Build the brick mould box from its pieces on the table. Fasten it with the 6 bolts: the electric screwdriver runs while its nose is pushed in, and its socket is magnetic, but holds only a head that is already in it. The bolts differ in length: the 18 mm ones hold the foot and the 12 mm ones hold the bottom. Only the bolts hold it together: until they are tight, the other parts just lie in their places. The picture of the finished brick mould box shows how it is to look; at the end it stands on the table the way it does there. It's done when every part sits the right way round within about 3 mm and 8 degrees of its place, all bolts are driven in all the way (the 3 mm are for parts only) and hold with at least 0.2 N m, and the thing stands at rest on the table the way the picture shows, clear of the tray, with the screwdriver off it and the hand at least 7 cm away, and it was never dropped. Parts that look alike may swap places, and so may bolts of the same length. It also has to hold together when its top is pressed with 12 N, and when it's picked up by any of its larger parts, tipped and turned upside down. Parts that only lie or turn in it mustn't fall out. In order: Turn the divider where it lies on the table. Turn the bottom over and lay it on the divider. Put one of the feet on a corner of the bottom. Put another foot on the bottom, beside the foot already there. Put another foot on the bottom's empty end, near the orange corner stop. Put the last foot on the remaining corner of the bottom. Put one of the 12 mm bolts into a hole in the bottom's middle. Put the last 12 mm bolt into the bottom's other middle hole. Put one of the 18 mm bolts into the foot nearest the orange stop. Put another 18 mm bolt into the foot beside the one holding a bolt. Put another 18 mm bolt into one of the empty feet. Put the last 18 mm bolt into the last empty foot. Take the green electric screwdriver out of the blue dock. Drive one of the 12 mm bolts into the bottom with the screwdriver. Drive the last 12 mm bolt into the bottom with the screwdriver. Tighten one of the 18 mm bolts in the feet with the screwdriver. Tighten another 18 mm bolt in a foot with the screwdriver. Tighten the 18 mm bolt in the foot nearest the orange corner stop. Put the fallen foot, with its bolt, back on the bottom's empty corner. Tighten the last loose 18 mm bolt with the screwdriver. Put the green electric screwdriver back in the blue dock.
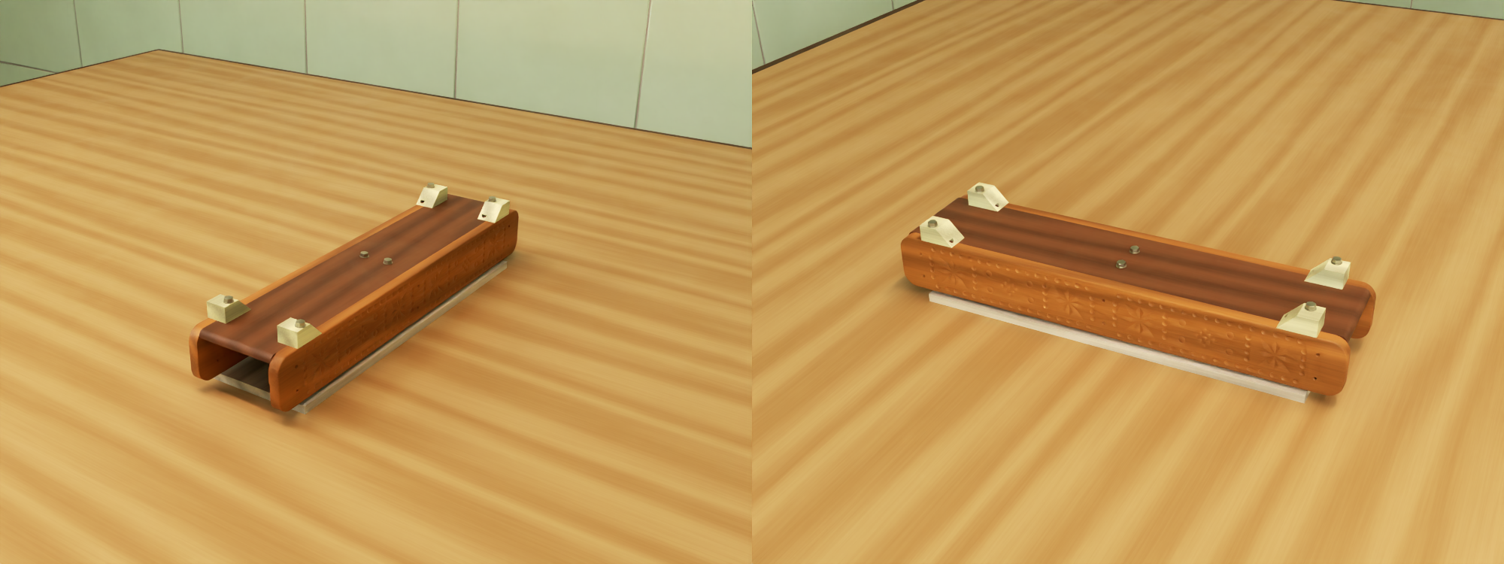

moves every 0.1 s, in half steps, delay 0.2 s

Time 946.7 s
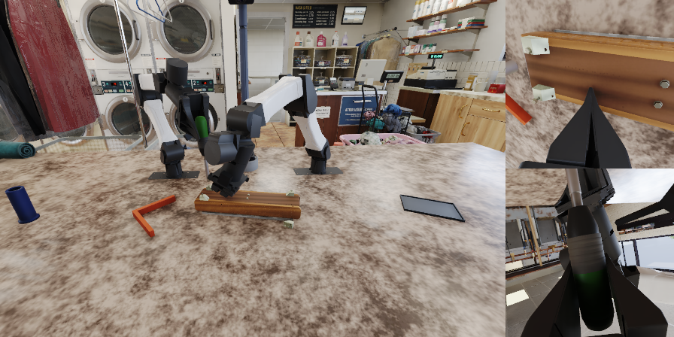C524 R467541402559540430577498564033 L480584397460591509586541469000

R477468435491512482500
R485474448490510483500
R493474458489506485500
R500478468489504488500
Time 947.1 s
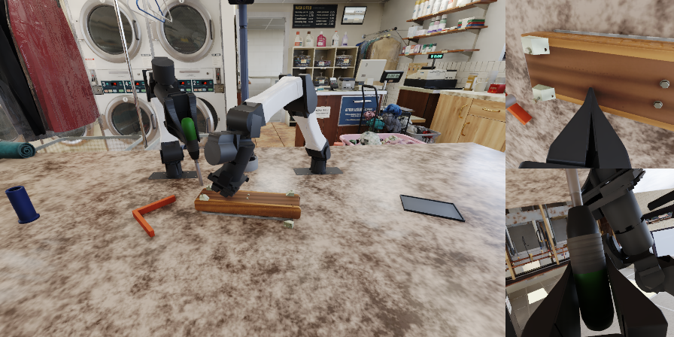C524 R461542392555539426582491556033 L480584397460591509586541469000

R506482475
R511480481
R513474485
R512468486
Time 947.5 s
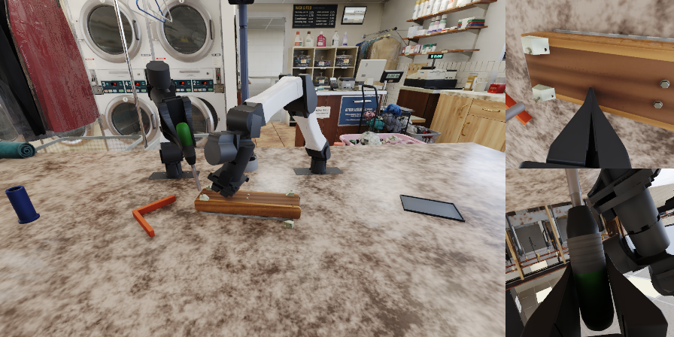C524 R460544389554540426583489554033 L480584397460591509586541469000

hold
hold
hold
hold
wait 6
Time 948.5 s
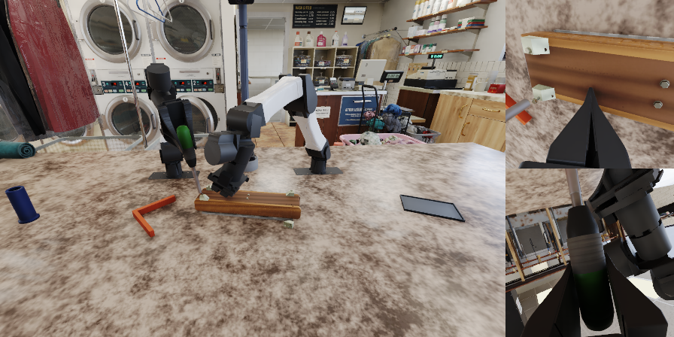C524 R461545389554540426583489554033 L480584397460591509586541469000

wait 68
R513454485
R517448483484498491500
R517446483
R515446481
R513448482484498491500
hold
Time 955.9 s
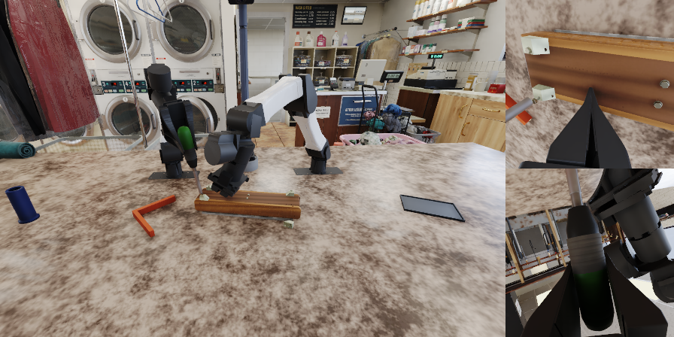C524 R461546389554541427583489555033 L480584397460591509586541469000

R511450484
R512452486
R510456485486498492500
R509460487487498494500
R511464488489498495500
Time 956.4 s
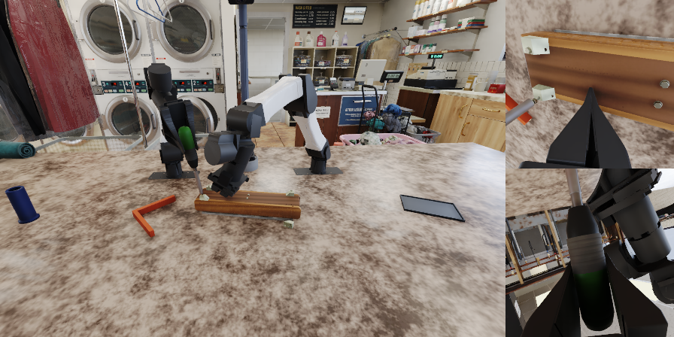C524 R462546389555541427583489555033 L480584397460591509586541469000

R510468490489498495500
R510472490491498496500
R511474491
R513476492492498497500
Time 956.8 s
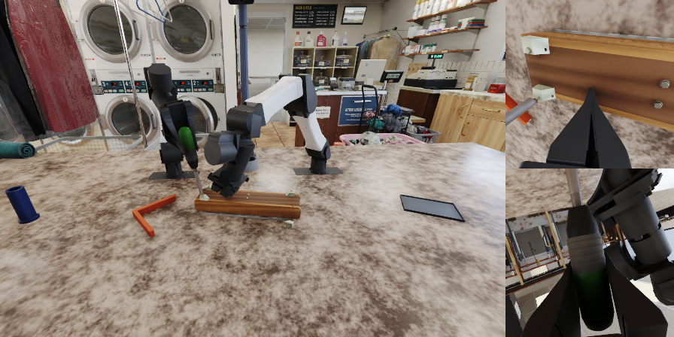C524 R462546389554542427583488555033 L480584397460591509586541469000

hold
R512476494
R512474494
R512474494492496494500
